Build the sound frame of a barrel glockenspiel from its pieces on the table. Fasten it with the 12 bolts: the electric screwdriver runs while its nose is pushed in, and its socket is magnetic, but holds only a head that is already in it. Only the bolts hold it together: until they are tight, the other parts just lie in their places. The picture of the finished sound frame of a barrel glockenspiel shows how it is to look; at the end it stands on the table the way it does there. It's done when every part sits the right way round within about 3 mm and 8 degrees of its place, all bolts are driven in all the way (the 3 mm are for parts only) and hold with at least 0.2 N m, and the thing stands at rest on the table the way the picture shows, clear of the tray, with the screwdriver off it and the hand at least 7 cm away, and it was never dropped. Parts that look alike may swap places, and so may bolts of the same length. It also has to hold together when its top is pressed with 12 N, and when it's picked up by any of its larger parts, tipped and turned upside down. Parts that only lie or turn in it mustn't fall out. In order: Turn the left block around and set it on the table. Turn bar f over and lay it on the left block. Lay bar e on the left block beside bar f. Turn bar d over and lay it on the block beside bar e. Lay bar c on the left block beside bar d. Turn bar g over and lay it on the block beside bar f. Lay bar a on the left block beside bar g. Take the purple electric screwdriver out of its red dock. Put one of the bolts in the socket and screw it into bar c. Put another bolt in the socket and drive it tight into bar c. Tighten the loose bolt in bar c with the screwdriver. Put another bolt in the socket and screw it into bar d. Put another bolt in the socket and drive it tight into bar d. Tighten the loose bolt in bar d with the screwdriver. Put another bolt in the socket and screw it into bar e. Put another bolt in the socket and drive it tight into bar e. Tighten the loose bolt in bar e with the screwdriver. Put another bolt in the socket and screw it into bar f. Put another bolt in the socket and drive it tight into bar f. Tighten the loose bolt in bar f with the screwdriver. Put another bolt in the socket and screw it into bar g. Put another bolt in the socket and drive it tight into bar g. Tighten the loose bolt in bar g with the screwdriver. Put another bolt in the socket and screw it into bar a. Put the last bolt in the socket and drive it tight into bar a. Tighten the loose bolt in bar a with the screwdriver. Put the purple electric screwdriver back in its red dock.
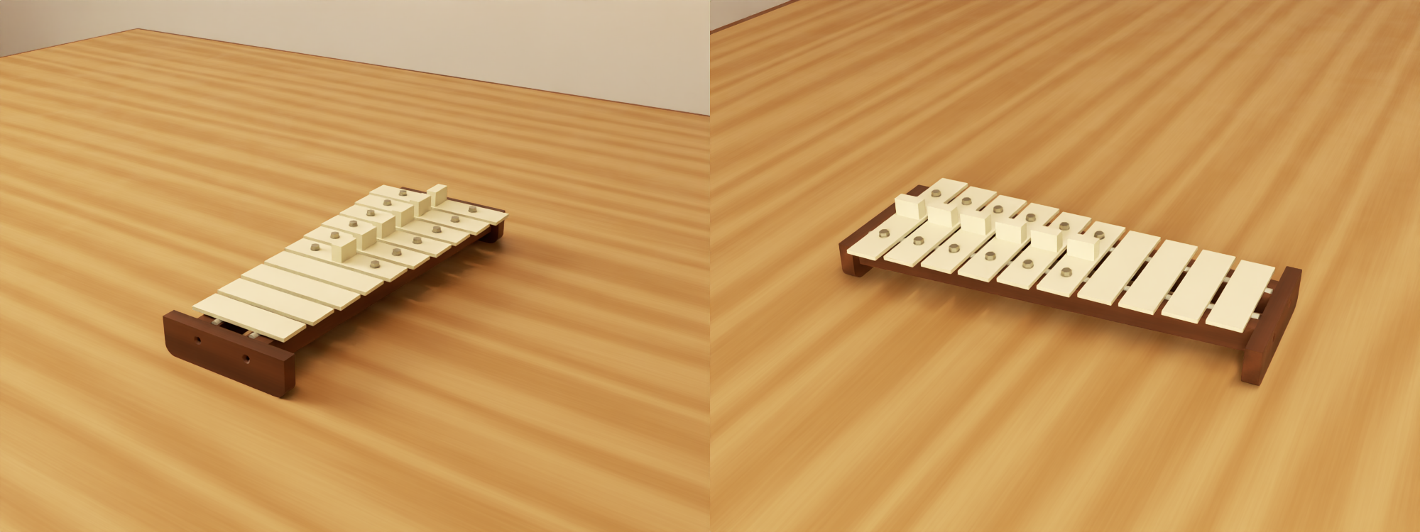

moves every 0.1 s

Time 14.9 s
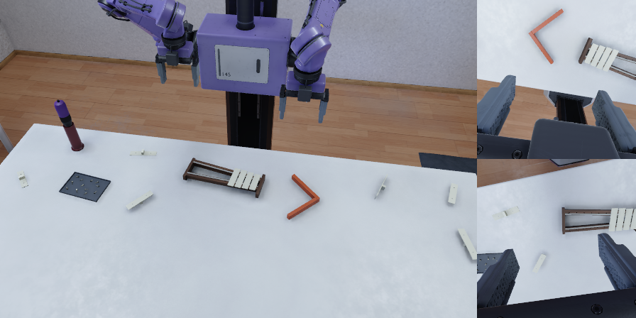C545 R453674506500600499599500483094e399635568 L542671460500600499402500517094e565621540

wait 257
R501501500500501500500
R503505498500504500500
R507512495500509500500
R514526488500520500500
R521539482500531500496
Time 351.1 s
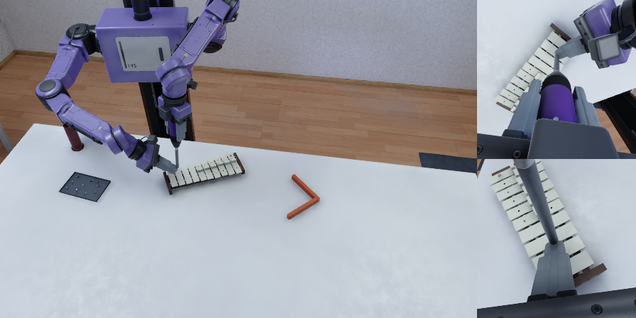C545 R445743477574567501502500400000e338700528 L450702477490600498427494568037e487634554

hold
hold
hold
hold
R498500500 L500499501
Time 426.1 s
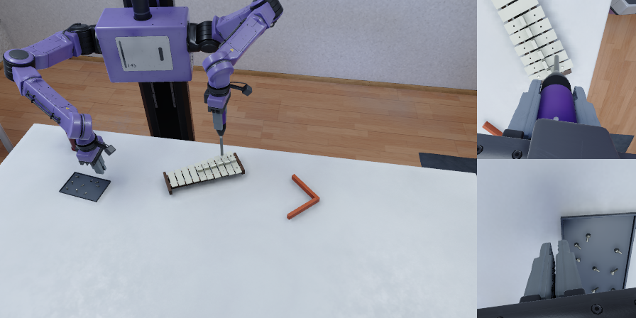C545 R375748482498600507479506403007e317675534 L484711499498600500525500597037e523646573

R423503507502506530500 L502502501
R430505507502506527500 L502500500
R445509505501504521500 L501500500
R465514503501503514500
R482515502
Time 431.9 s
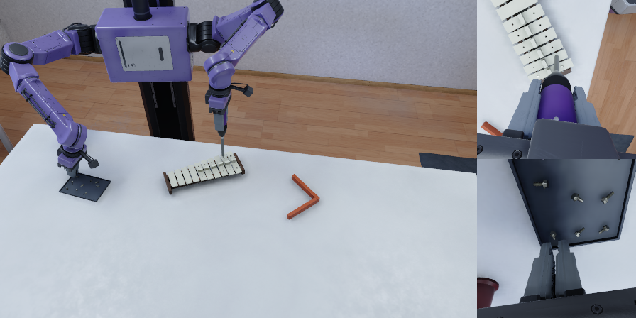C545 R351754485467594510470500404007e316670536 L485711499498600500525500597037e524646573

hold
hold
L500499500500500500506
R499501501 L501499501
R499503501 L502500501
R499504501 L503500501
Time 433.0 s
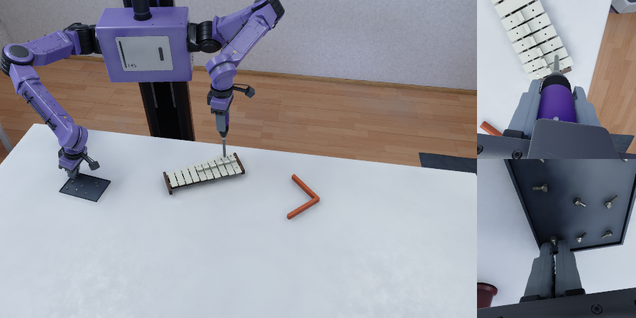C545 R351756485467594510470500404007e316672535 L486712499497600500525500597037e525647573

R499502501 L501500500
L502500500
L501500502
R499502501500500500503 L499500503
R499502501500500500503 L496499502
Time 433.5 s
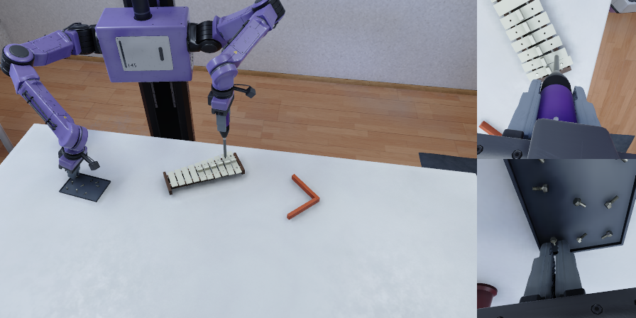C545 R351756485467594510470500404010e316672536 L487713499497600500525501597037e525647574

R499502501500500500497 L495498499
L497498496
R499502500500500501497 L500499495
L503499498
L504499501
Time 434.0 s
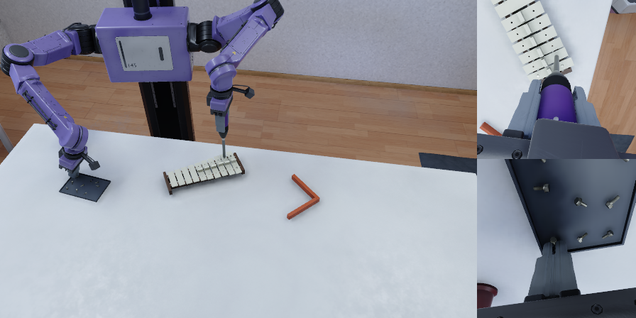C545 R351756485467594510471500404002e316671535 L486713498497600501525500597037e524647573

R499502500500500500500 L502498503
L499499503
R499502500500500500506 L497499501
L497499499501500500500
hold
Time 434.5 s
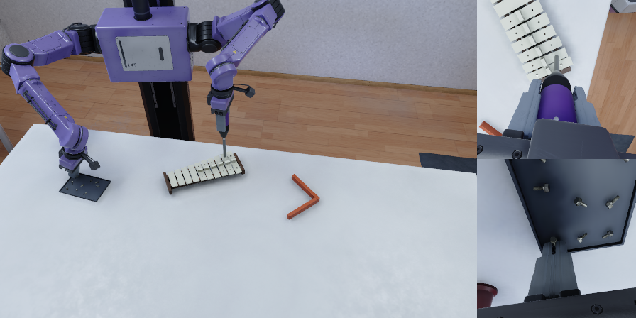C545 R351756485467594510471500404002e316671535 L486713499498600500525500597037e524647573

L499500499
hold
hold
hold
hold
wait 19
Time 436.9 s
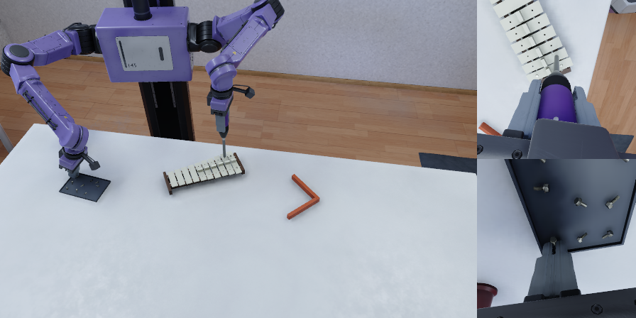C545 R351756485467594510471500404002e316671535 L486713499497600501525500597037e524647573

R499502500500500500492 L500499500500500500492
R499499500
R500494500
R507487500500499497500 L499500500
R517480500500499494500
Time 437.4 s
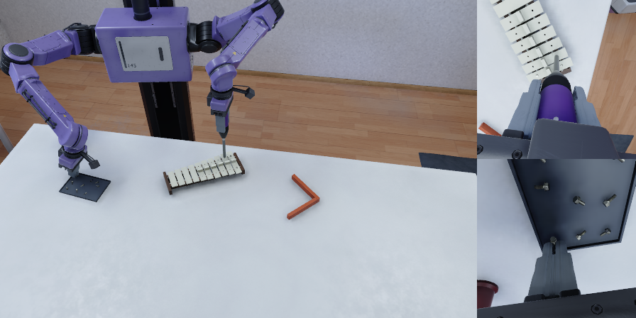C545 R352754485468594510471500404002e316671536 L486713499497600501525500597037e524647573

R536482500500498489500 L500501501
R554487499500497483500 L500501501
R568493498500495479500 L501501500
R574495497499495476500 L502501499
R578495497498494475500 L501501501
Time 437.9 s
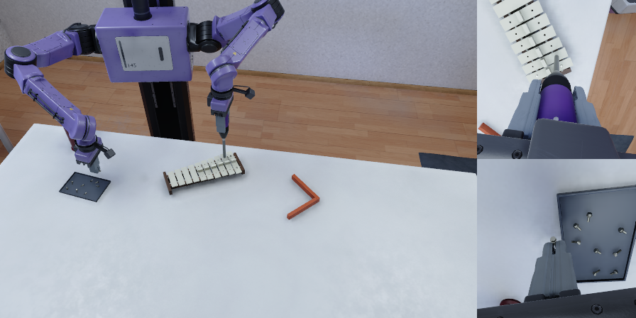C545 R375750484492599509477507403002e319672534 L486714499497600501525500597037e524647573

R579495498498495475500 L500501503
R580495499497495475500 L498501503
R580495498497495475500 L496501501
R579494498496495475500 L496501497
R578494497496495474500 L498500495
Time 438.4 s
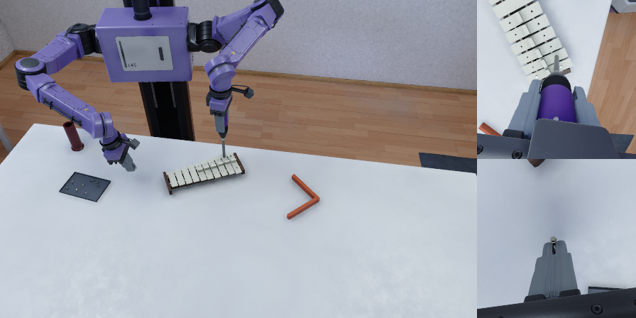C545 R408747484526597506488509401002e327680530 L485714499498600501525500597037e524647573

R578494498496495474500 L502500496500500501500e502505498
R579494499495495475500 L505500499
R580492499495495475500 L504500503
R579491498494496475500 L501500505
R577491497494496475500 L498500504
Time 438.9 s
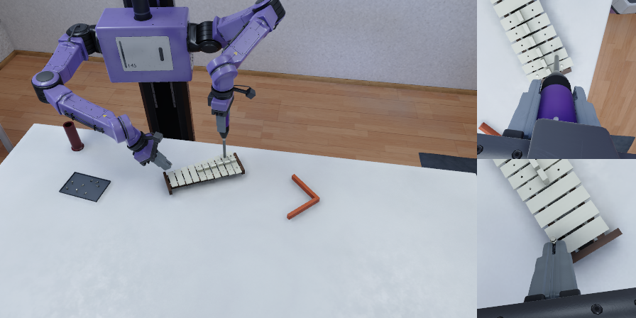C545 R440745483557582503498505400002e338691527 L486714499497600500525501597037e525648573

R573492497494497476500 L495501501
R559498497495497481500 L496501498
R543504498496499486500 L499501497
R524511498 L501501498
R511513498499500495500 L502501499
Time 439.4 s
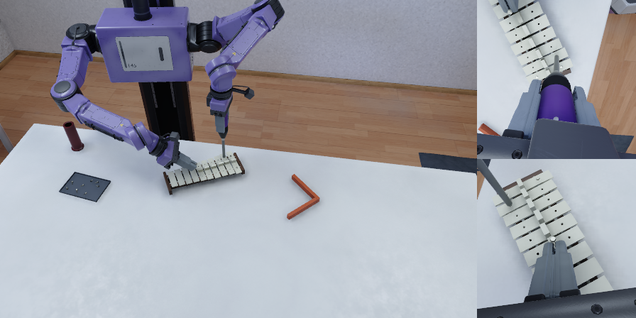C545 R461745482573568501501500400002e351701528 L486714499497600501525500597037e524647572

R503512499499500498500 L502501500
R500510499 L501501500
R500508500
R500507500
R501505500 L500500500
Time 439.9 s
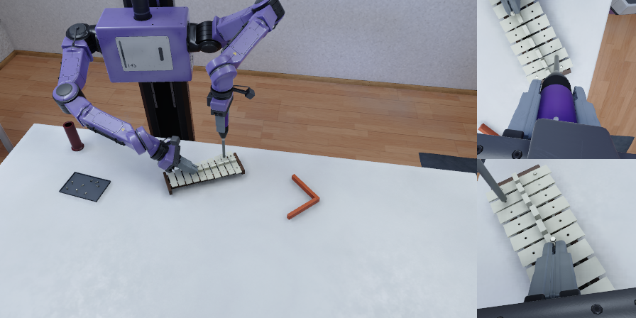C545 R461749482574567501501499400002e351704529 L486714499497600501525500597037e525648573

R501504500
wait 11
L501501499500500500490
hold
L501501498
L502501498
L503501498
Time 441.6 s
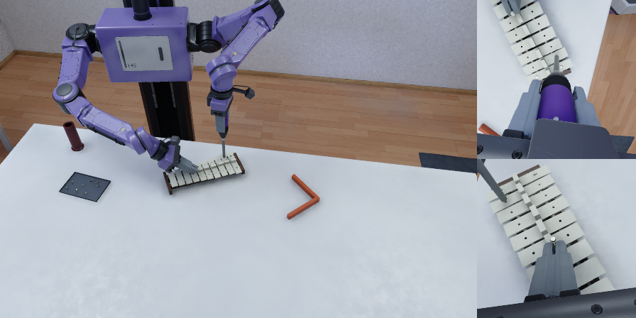C545 R461749482574567501501499400002e351704529 L486714499497600501525500597037e525648573

L503501498
L502501497
L502501497
hold
L500501499
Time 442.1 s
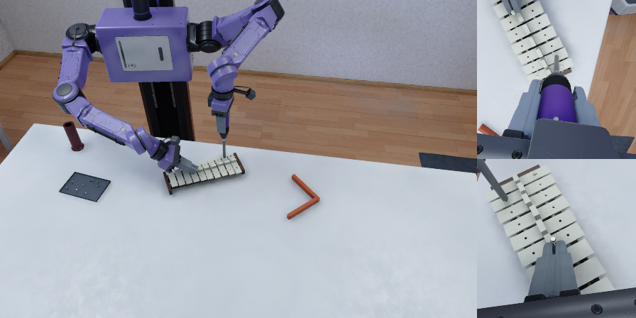C545 R461749482574567501501499400002e351704529 L486714498496600501525500597037e525648572

L499501500
L499501501
L499501500
hold
hold
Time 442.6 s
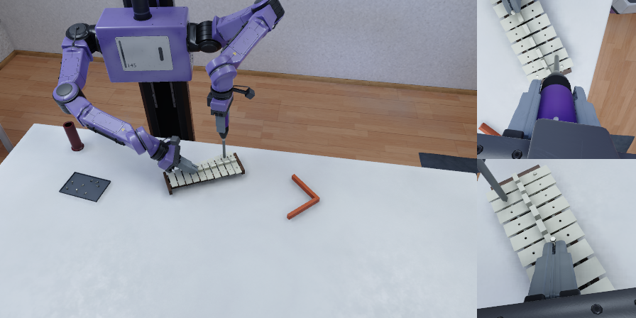C545 R461749482574567501501499400002e351704529 L486714499497600500525500597037e525648573

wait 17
L500502500
L500504500
L500506500
L500507499
hold
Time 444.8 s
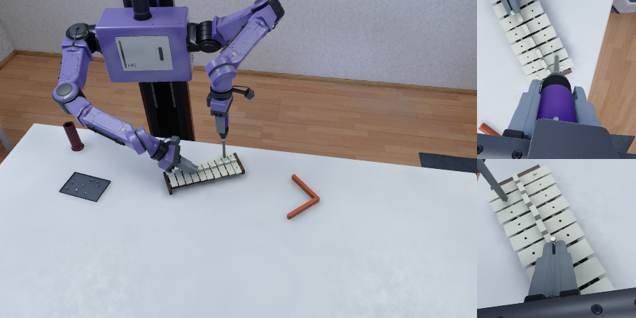C545 R461749482574567500501499400002e351704529 L486714499498600500525501597037e525648573

hold
hold
hold
hold
hold
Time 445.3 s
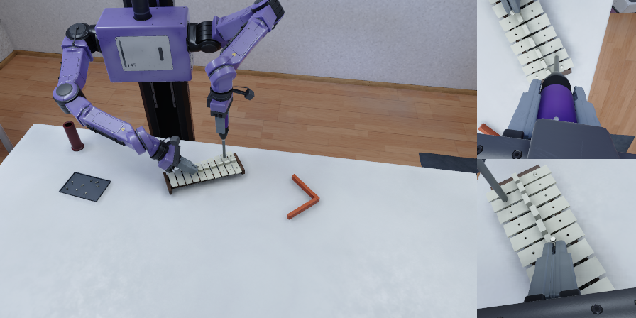C545 R461749482574567500501499400002e351704529 L486715499498600500525500597037e525648572

hold
hold
hold
hold
hold
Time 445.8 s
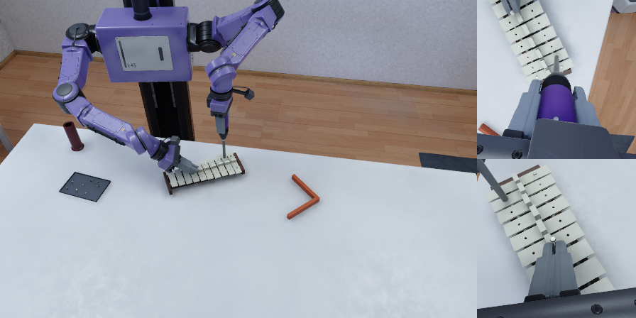C545 R461749482574567500501499400002e351704529 L486715499498600500525500597037e525648572

hold
hold
hold
hold
L500501500
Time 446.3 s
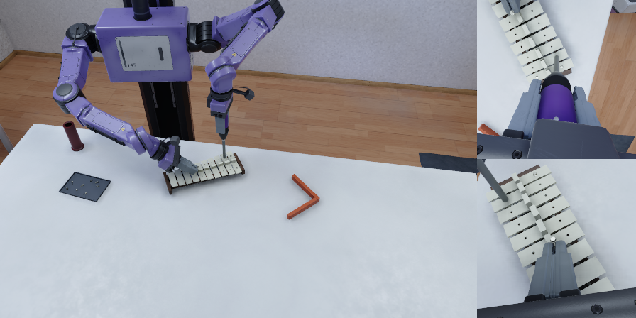C545 R461749482574567500501499400002e351704529 L486715499498600500525500597037e525648572

L500499499
hold
L500500499
hold
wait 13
L500500500
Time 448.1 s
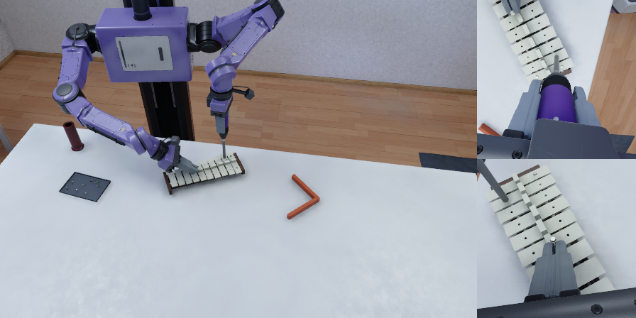C545 R461749482574567501501499400002e351704529 L486714499498600500525500597037e525648573

L500496499
L498490498
L491482494500501502500
R500503500 L480475488500503503500
R499499500 L465474478500505504500
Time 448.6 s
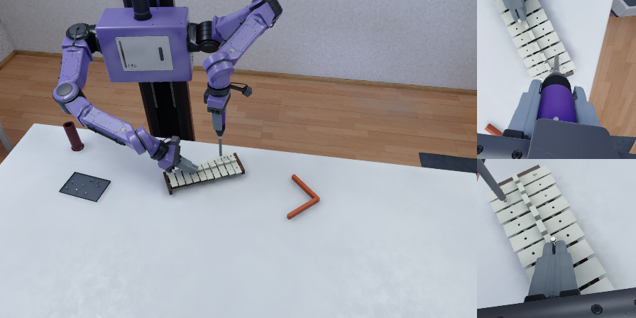C545 R461749482574567501501499400002e351704529 L482709497495600501527501596037e523646572

R495495499 L453475470500508506500
R483491496 L444475466499509507500e464493464
R470489492 L440475465499509508500
R459489490 L442478467498509507500
R457491490 L448483471498508507500
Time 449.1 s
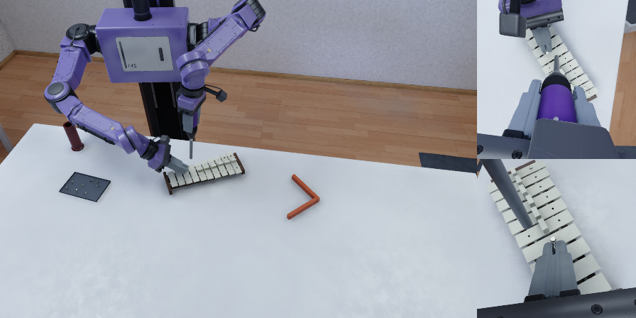C545 R451745479574567500501499400002e345703528 L460699483486599501538504592037e508642558

R468492493 L463494479
R482494496 L477502488499503503500
R494495499 L490505495
R499497499 L498504499
L500502501
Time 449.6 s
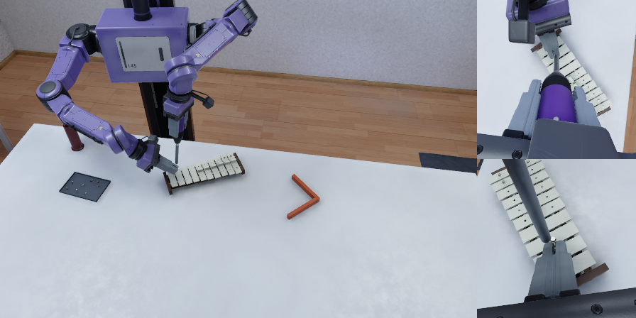C545 R445743477574567501501500400002e338702529 L452700478483599501542506591037e501643552

R500498500
L500500501
R500499500 L501499501
hold
hold
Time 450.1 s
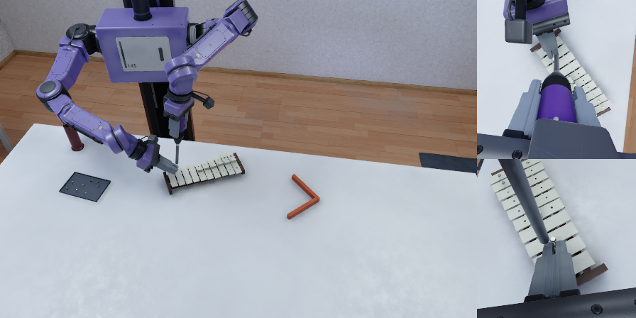C545 R445743477574567501501500400002e338702528 L452700479483599501542506591037e501643552

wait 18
L500499500
L500500499
L501501498
L501502496
L501502496
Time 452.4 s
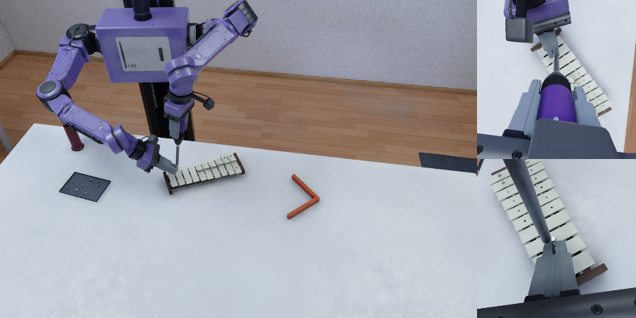C545 R445743477574567501501500400002e338702528 L452701478483599501542506591037e501644552

L501501496
R499499501 L500501498
L500501500
L500501500
L501501500
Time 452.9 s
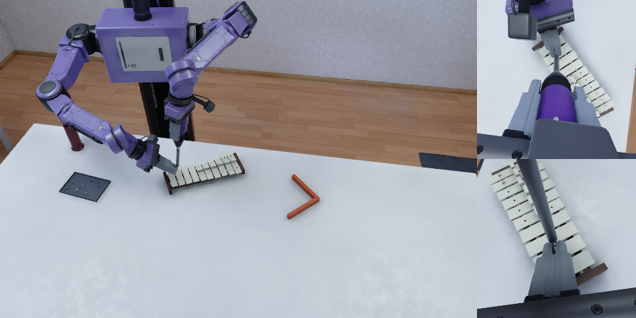C545 R445743477574567501501500400002e338702529 L452702477483599501542506591037e501644551

L501501501
L502501503
L500500504499500499500
R500498500 L497499503
L496499500
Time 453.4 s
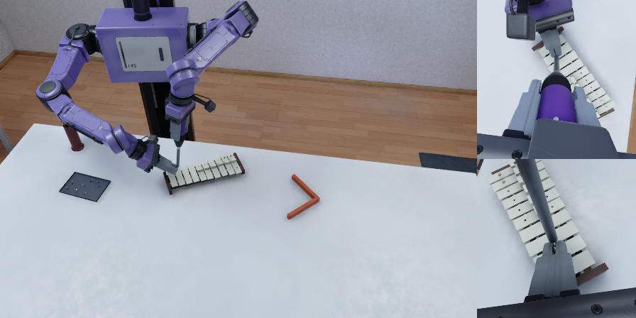C545 R445743477574567501502500400002e338702528 L453702477483599500541507591037e502644552

L497499497
L500500497
L503501498
L504501501
L503500503
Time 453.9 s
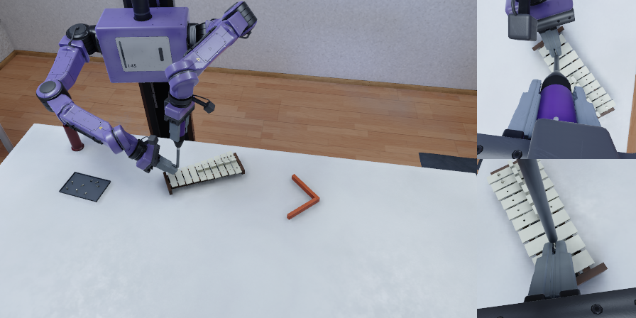C545 R445743477574567501501500400002e338702528 L453702477483599501542506591037e501644551

L500500503
L497499502
L496499500
L497499498
L499500498
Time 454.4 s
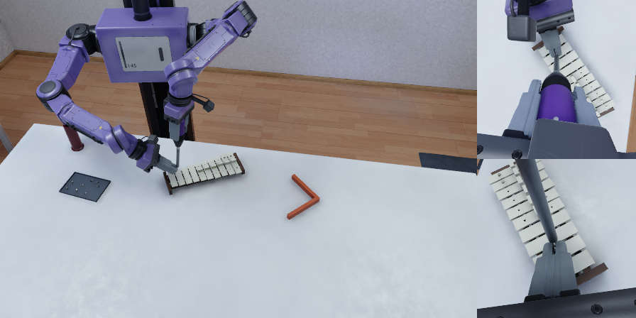C545 R445743477574567501501500400002e338702528 L452702477484599500542507591037e500644551

L500500500
L500500501501494500500
L499500501502485500500
L498500501503474500500e497495502
L498500501505464500500
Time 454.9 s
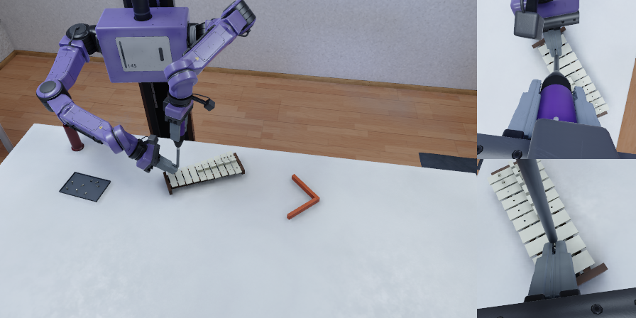C545 R445743477574567501501499400002e338702528 L452702477484599500529504596037e499643551

L499499501505458501500
L500499500506456501500
L499499500506455501500
L499499500506455501500
L499499500506455501500
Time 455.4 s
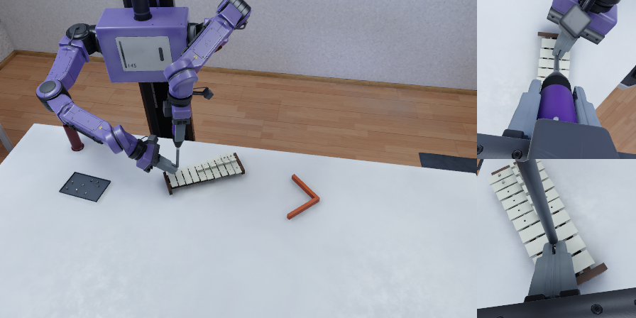C545 R445743477574567501501500400001e338702528 L452703477484599499467496594037e495638553

L500499500506456501500
L500499500505464501500
L500499500503476500500
L499499500501487500500
hold
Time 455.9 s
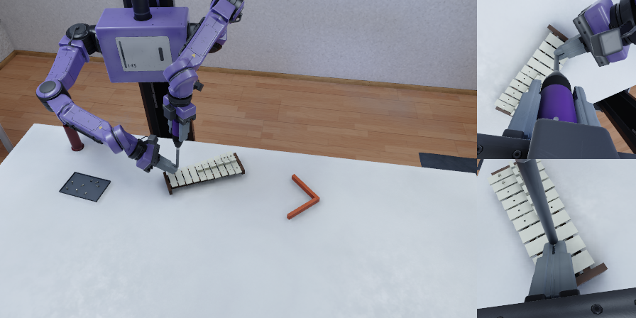C545 R445743477574567501501500400001e338702528 L452703477484599498429490569037e490635555

hold
hold
hold
hold
hold
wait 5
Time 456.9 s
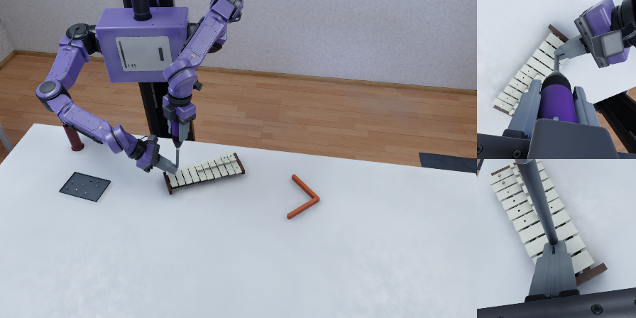C545 R445743477574567501501500400001e338702528 L452703477484599498427490568037e490635555

hold
hold
hold
hold
hold
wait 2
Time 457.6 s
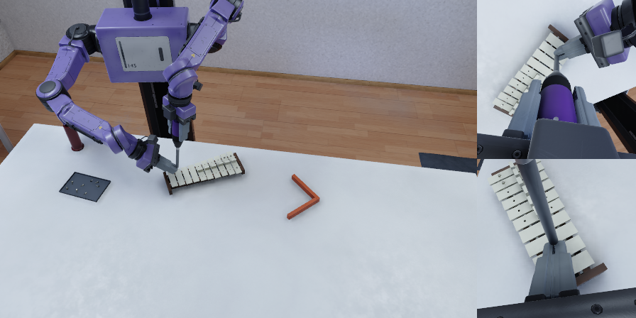C545 R445743477574567501501500400001e338702528 L452703477484599498427490568037e490635555

hold
hold
hold
hold
hold
